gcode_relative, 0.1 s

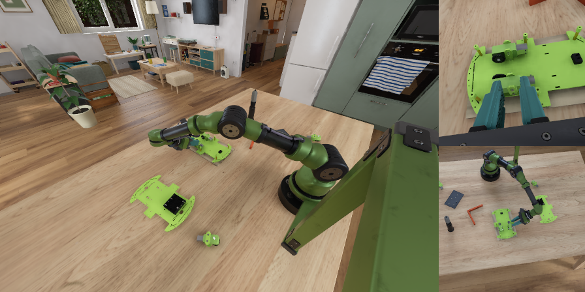R 517 108 67, 6 -79 -62, -100 -8 0, 24. Camera 37 439 553, 50 -54 -67, -73 -68 0

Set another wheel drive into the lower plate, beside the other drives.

G91 G1 X-11.2 Y12.1 Z4.3 A0.9 B-0.4 C-1.8 S24.2
